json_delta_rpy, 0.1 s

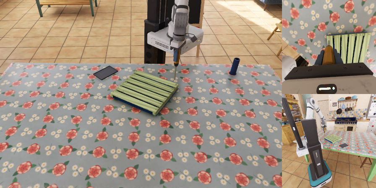R 303 -344 983, 0 0 -100, 22 -98 0, 30. Base. Camera 957 -1316 1672, -54 55 -64, 72 69 0

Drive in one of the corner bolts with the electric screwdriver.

{"arm": {"position": {"x": -0.7, "y": -1.6, "z": -1.7}, "grip": 0.08}}
